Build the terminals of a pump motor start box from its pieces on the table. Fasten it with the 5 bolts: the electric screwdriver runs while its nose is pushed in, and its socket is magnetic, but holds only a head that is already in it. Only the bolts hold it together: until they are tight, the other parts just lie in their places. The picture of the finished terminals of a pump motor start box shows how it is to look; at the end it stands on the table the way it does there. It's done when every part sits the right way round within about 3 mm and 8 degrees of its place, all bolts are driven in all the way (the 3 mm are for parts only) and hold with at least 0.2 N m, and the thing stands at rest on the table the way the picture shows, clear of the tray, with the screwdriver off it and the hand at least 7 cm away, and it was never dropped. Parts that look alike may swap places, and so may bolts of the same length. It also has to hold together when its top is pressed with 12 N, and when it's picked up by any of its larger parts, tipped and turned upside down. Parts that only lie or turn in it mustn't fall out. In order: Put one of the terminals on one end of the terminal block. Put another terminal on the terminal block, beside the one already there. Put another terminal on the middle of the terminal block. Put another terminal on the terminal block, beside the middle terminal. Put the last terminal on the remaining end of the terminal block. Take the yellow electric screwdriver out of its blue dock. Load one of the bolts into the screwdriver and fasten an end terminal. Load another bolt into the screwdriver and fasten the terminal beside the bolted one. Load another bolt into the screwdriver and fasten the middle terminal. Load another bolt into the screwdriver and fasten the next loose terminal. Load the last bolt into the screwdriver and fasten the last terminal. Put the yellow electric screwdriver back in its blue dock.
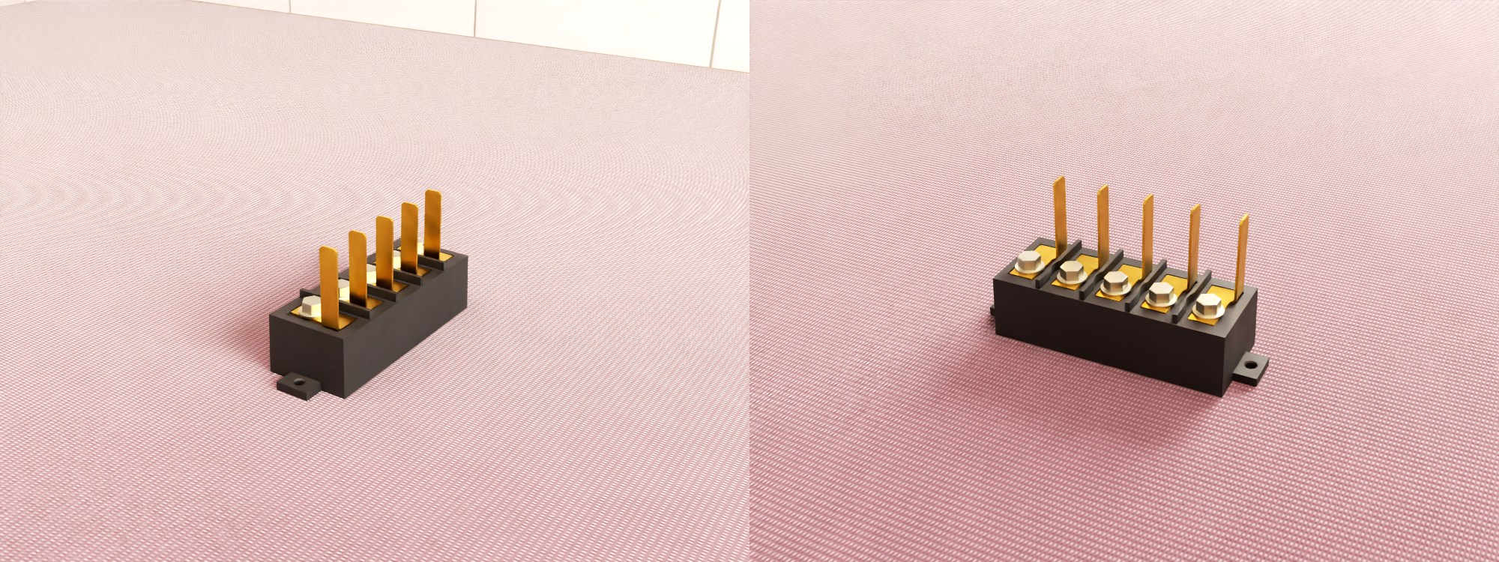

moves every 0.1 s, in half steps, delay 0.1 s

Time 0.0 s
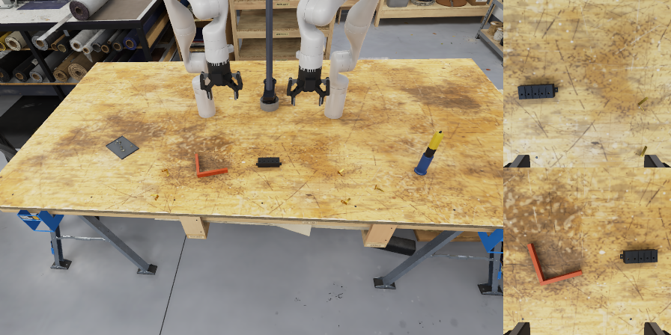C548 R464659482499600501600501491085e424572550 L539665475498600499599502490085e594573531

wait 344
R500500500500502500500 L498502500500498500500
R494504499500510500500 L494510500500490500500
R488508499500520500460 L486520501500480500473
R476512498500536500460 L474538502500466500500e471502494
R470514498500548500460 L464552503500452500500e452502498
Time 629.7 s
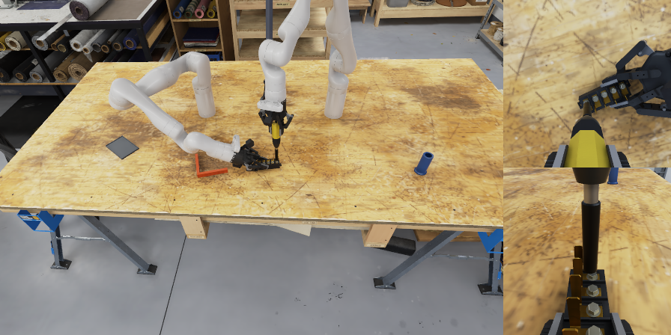C548 R499739477588547507508500400036e369657494 L512695478504600499408504538031e557580529

hold
hold
hold
hold
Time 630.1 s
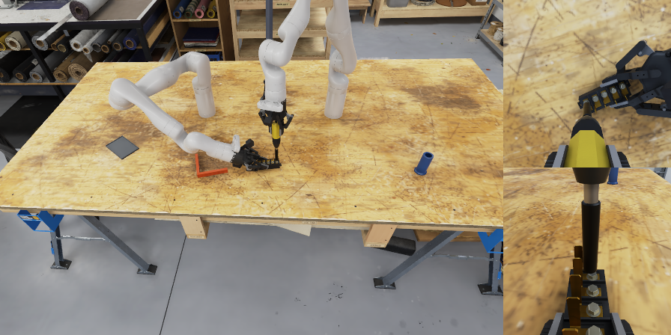C548 R499739477588547507508500400036e369657494 L512695478504600499408504538031e557580529

hold
hold
hold
hold
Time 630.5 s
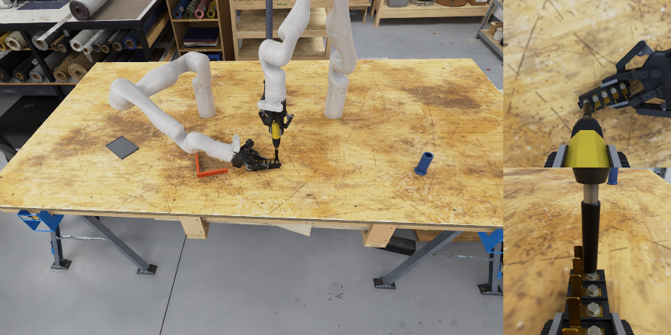C548 R499739477588547507508500400036e368657494 L512695478504600499408504538031e557580529

hold
hold
hold
hold
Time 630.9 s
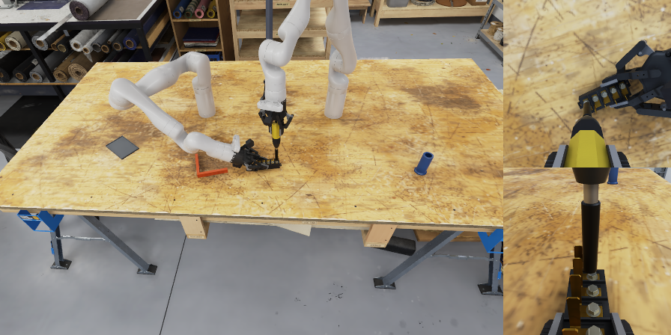C548 R499739477588547507508500400036e369657494 L512695478504600499408504538031e557580529

hold
hold
hold
hold
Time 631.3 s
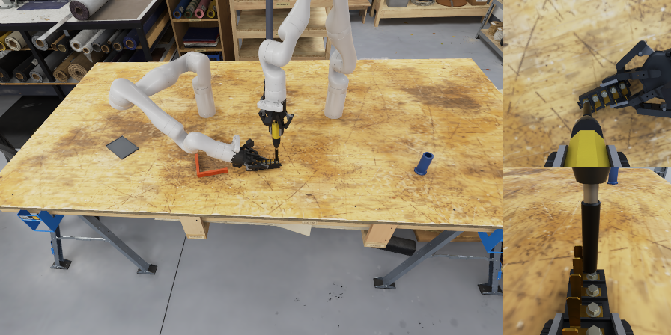C548 R499739477588547507508500400036e369657494 L512695478504600499408504538031e557580529

hold
hold
hold
hold
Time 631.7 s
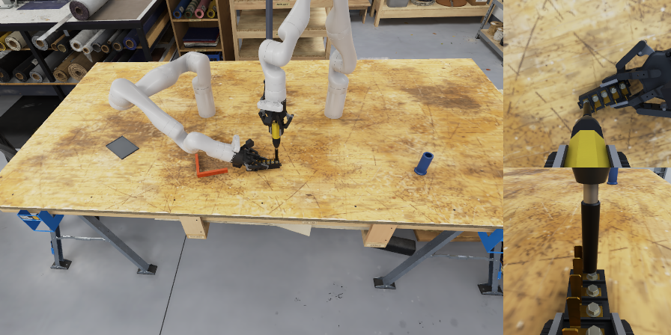C548 R499739477588547507508500400036e368657494 L512695478504600499408504538031e557580529

hold
hold
hold
hold
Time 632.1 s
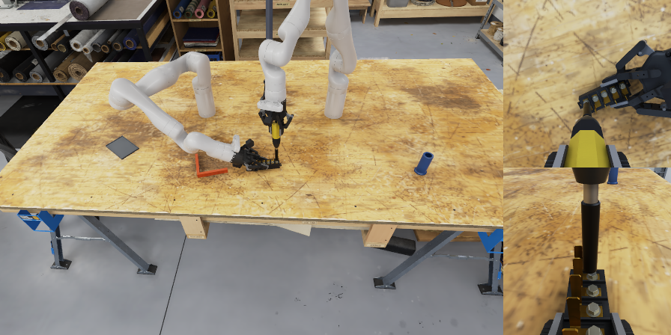C548 R499739477588547507508500400036e369657494 L512695478504600499408504538031e557580529

hold
hold
hold
hold
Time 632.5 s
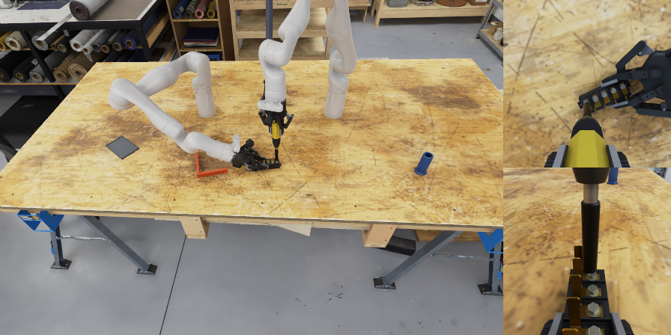C548 R499739476588547507508500400036e369657494 L512695478504600499408504538031e557580529

hold
hold
hold
hold
